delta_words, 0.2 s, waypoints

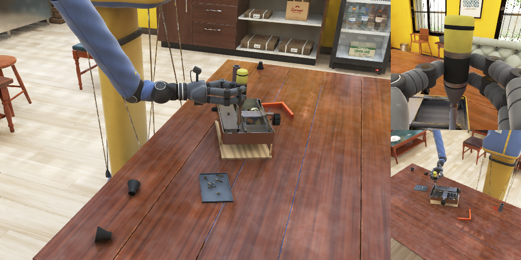R 150 502 1189, 100 -1 6, 6 0 -100, 31, tips 0 -26 176, 15 27 178, -15 27 178. Base. Camera 757, 0 48 87, 100 -1 0

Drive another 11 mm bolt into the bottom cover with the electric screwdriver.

R up 1 tipaway 0 close 14t500522491i500483494m500483495 B500500500
